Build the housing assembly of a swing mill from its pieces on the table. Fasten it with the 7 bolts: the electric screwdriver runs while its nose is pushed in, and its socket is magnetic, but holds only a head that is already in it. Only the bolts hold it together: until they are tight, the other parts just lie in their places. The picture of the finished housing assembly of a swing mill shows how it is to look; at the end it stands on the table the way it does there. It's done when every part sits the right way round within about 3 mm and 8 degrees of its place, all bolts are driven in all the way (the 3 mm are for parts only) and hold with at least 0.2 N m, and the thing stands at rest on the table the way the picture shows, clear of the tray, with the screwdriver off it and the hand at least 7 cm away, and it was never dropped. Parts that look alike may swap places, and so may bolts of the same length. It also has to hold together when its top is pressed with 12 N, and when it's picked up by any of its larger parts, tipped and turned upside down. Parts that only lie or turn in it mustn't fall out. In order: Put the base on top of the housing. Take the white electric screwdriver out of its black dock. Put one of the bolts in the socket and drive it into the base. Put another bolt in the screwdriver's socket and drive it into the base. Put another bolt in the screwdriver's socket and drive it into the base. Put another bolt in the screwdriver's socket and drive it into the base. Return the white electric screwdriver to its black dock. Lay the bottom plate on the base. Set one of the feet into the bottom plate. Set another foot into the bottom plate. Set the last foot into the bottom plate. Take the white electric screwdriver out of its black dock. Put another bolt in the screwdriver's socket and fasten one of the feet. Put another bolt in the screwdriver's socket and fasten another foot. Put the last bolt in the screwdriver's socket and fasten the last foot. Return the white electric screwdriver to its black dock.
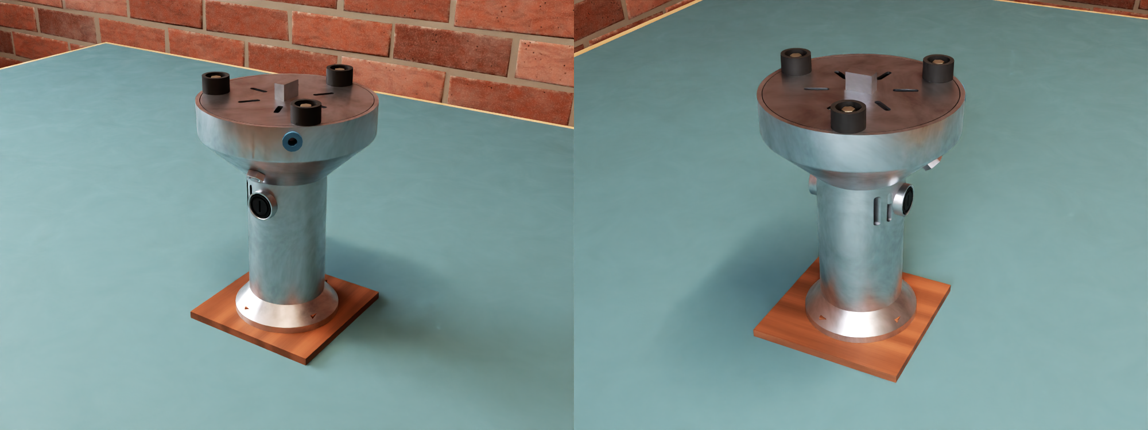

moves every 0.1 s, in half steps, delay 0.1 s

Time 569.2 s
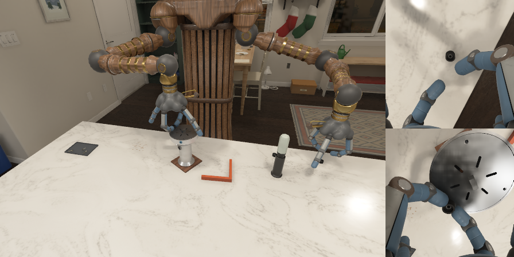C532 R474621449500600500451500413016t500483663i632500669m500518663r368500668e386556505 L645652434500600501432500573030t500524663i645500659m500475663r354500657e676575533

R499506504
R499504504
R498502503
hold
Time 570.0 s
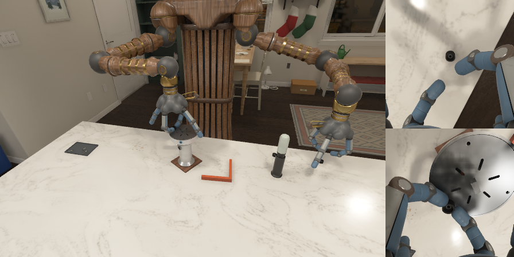C532 R474623449500600500451500413016t500483663i632500669m500518663r368500668e386557506 L645652434500600501432500573030t500524663i645500659m500475663r354500657e676575533

hold
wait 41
Rt500501500
hold
hold
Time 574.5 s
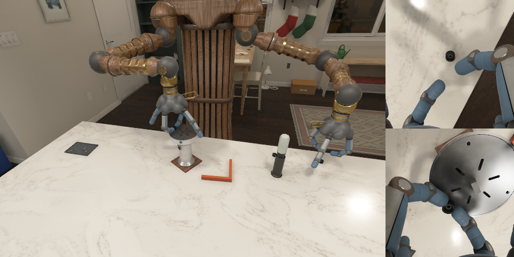C532 R474623449500600500451500413016t500483663i632500669m500518663r368500668e386557506 L645652434500600501432500573030t500524663i645500659m500475663r354500657e676575533

Rt500502499
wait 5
Rt500501499m500498499
Rt500500501m500499500
Rt500499500m500501500
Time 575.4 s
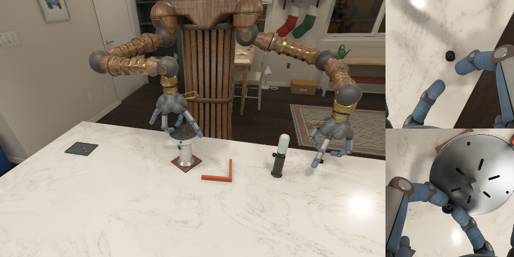C532 R474623449500600500451500413016t500483663i632500669m500518663r368500668e386557506 L645652434500600501432500573030t500524663i645500659m500475663r354500657e676575533

Rt500498500m500502500
Rt500497500m500503500
Rt500496500m500503500
Rt500493500i506500496m500505500r494500496
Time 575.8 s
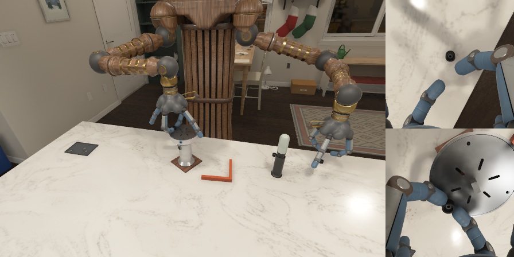C532 R474623449500600500451500413020t500481663i632500669m500520663r368500668e386557506 L645652434500600501432500573030t500524663i645500659m500475663r354500657e676575533

Rt500493500i510500493r490500493
Ri511500492r490500492
Rt500499500i508500493r493500494
R499490502t500501500r495500496
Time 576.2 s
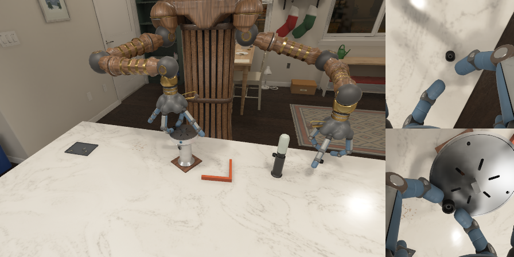C532 R474623449500600500451500413032t500474663i642500661m500524663r359500662e386557506 L645652434500600501432500573030t500524663i645500659m500475663r354500657e676575533

R500476500i503500497
R495460504500504500500t500501500i505500496r498500498
R483446507500508500500i505500496
R456448514500514500500m500499500e471472521
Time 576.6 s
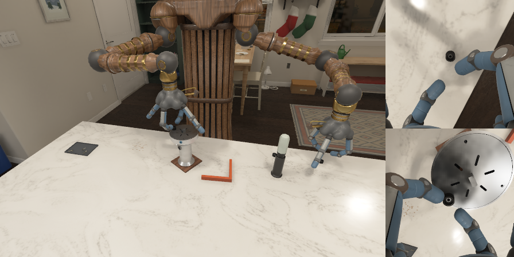C532 R473617449500600500450500414031t500475663i644500660m500525663r355500658e386555505 L645653433500600501432500573030t500524663i645500659m500475663r354500657e676575533

R426470519500522500500t500504498i499500500m500494497r502500502
R404494523500526500500t500508495i496500503m500487492r507500506
R398510524500528500500t500512492i493500506m500482487e438510564
R397516526501528498500t500509495i493500505m500487492r508500506
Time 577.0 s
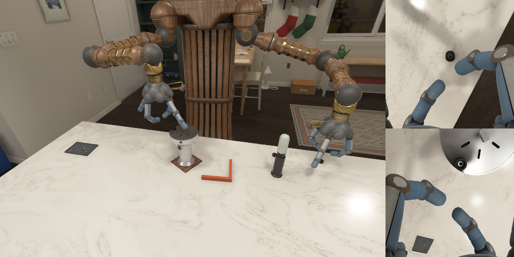C532 R457612453500600499436500423016t500481659i639500664m500516658r358500661e376552515 L645652434500600500432500573030t500524663i645500659m500475663r354500657e676575533

R395518525502528501500t500495505i505500496m500509507r494500495e446512572
R394516526502530501500t500493507i510500491m500511510
R396518528500530500500t500495506i510500492m500510509e453510575
R396518528500528500500i505500495
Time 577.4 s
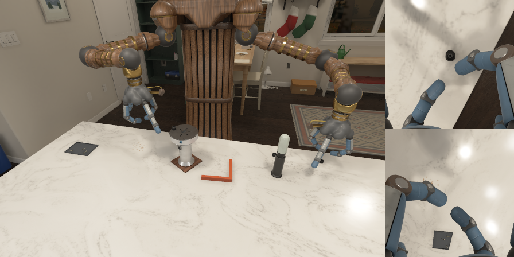C532 R434616458501600500420500439019t500480662i642500661m500518661r355500659e363555531 L645652434500600501432500573030t500524663i645500659m500475663r354500657e676575533

R397514526502528501500t500501500i505500496
R398516524502528501500e469508569
R399520523499528502500
R398522522499528502500t500501499i501500499m500498499
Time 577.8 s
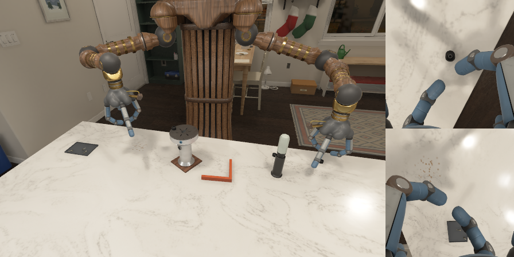C532 R412620463501600500409501458020t500480663i646500658m500519663r354500658e354558548 L645652434500600501432500573030t500524663i645500659m500475663r354500657e676575533

R395522522500530500500t500504497i497500503m500493495r502500502e481510560
R391518520500530500500t500508495i493500506m500488492r506500505
R391514517501528503500t500510494i493500506m500486490r509500508
R393514521501528503500t500507496i492500506r508500507e490502546
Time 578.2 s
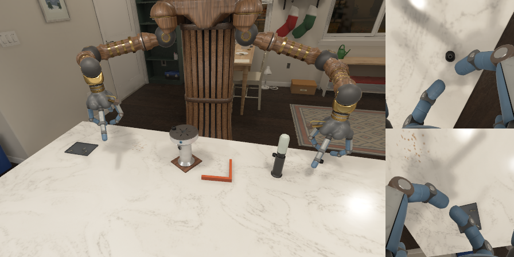C532 R392624467501600500403501476010t500484660i644500660m500513659r356500660e350560563 L645652434500600501432500573030t500524663i645500659m500475663r354500657e676575533

R394514526499528502500t500495505i505500495m500508507r495500495
R396514528499528502500t500494505i507500494m500509508e493504546
R399516527500528500500t500497503i505500496m500504505r493500494
R401520524500530500500t500504498i495500504m500495497r498500498e497506529
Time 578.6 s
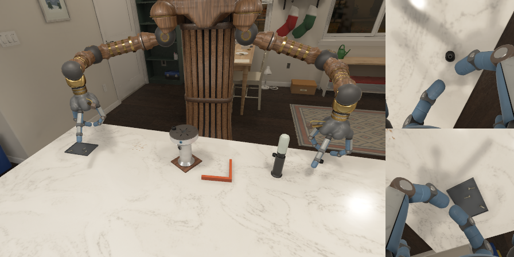C532 R366628472501600500400501500010t500485662i644500659m500514661r360500663e348561574 L645652434501600500432500573030t500524663i645500659m500475663r354500657e676575533

R403526521499530502500t500507495m500489492r503500502
R415542517501526503500t500506496i492500506r507500505
R435564513501522503500t500497503i506500495m500506505r497500497e505530506
R460578509499518502500t500496505r491500493
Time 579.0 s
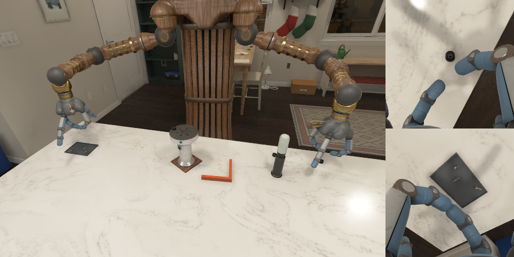C532 R346636476501600500402501521000t500490658i637500664m500506656r368500669e347565580 L645652434501600500432500573030t500524663i645500659m500475663r354500657e676575533

R484576506499512502500
R499562504499508502500r493500494e507530497
R503540502r495500496
R503520502r495500495
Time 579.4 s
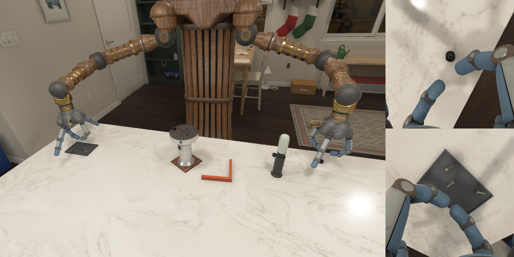C532 R342651477501600500405501530008t500486663i645500658m500514662r359500662e349572581 L645652434501600500432500573030t500524663i645500659m500475663r354500657e676575533

R502506501499500502500
hold
hold
hold
hold
